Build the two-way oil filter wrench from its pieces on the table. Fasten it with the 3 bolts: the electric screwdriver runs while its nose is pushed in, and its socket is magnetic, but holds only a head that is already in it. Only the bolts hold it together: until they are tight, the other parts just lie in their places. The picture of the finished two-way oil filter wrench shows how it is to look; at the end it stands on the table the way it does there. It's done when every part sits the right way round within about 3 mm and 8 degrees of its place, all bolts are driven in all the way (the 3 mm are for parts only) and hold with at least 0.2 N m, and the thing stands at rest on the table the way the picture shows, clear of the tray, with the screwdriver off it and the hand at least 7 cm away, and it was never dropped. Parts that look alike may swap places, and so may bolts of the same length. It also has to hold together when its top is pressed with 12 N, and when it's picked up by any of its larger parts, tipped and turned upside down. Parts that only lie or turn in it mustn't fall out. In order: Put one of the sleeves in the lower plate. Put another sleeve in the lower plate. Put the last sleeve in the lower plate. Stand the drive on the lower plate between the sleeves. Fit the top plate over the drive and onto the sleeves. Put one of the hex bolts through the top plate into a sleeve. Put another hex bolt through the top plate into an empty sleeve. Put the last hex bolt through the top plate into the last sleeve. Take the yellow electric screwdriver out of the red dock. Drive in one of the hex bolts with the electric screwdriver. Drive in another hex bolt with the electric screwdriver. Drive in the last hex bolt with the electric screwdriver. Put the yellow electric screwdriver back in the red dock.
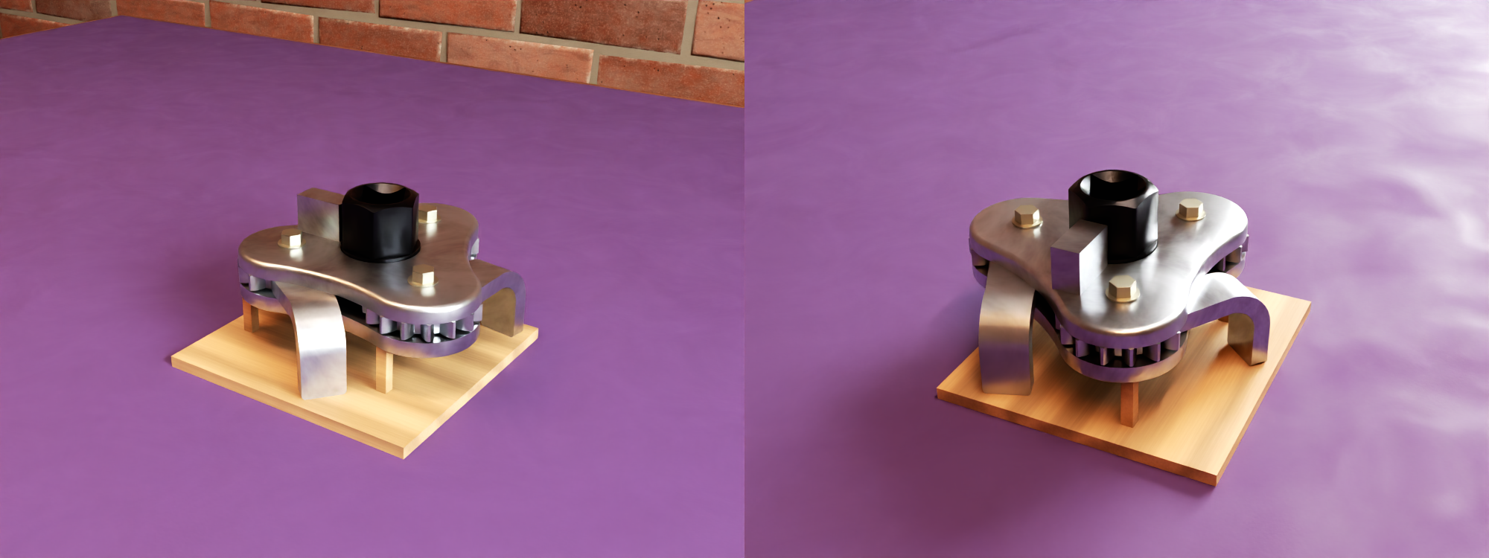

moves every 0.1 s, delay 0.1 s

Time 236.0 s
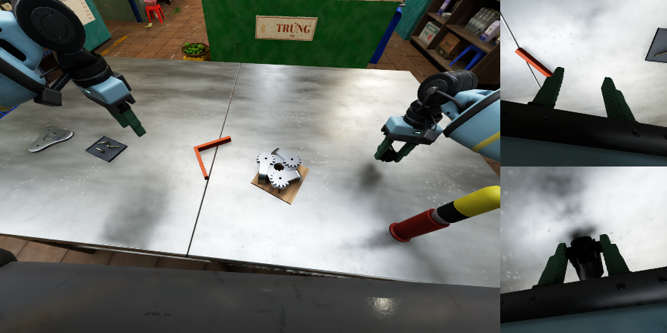C555 R607605333497599486402499518046e627553266 L428575332506600499416506554054e376539275

R494456500502497502500 L541470496496500488500
R489459499504494502500 L543469496496500487503
R483468497507491504500 L545468496496501486500e517491515
R477476496509488505500 L546469495496501486500
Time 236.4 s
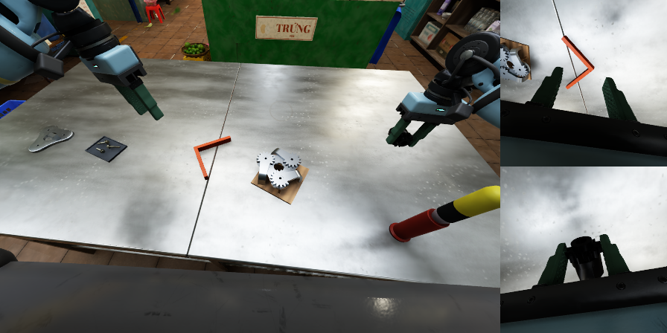C555 R602585333494600492401495509046e629546265 L449559330527596493420527553057e384535283

R475480496510486505500 L546470495496500486500
R475478497511486505500 L546470495496500486505
R475480496510487505500 L547473494495500485500
R475480495510487505500 L548474493495501485500e520497512
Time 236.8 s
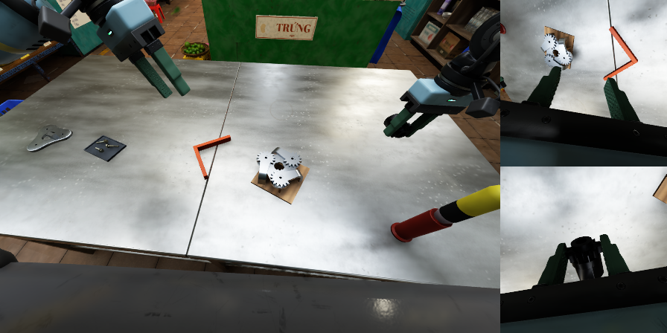C555 R591576331487599506402488487046e631545262 L469546328547588487427546551062e393533289

R475481496511487504500 L549475493496501485500
R475481496512486503500 L550475494496500485500
R475482495512486503500 L550478494495500485500
R475481496512487502500 L550478495496500486505
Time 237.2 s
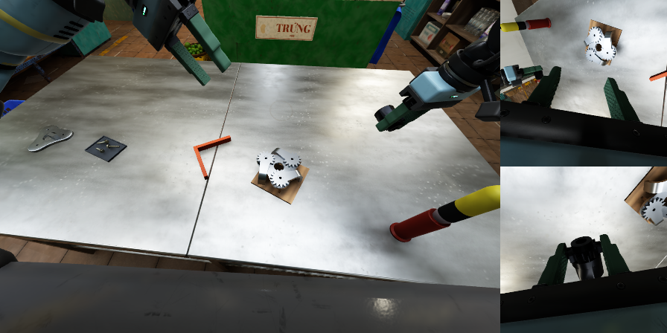C555 R580569329479596519407487465046e633544260 L491536326564574481440564548062e403534295

R475482496512487502500 L550480495497500489500e528497511
R475483496512487502500 L549483495498500492497
R475484495512488501500e501497498 L545489494
R475484495513488500500 L538496494500500498500
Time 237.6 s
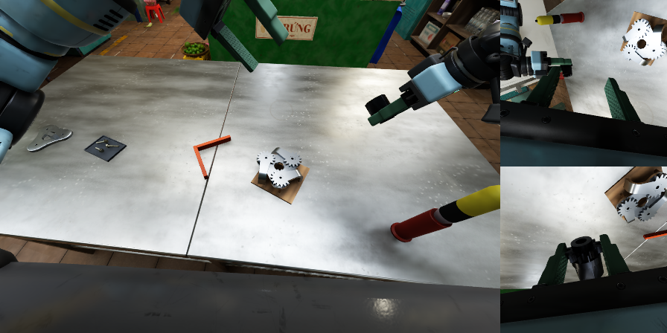C555 R569562327473591532416494446046e633544259 L512529323572565478448572546064e416532299

R475484495513488500500 L528506494
R475486495513488499500 L518513496
R475485496514489499500 L508508498
R475485496514489499500
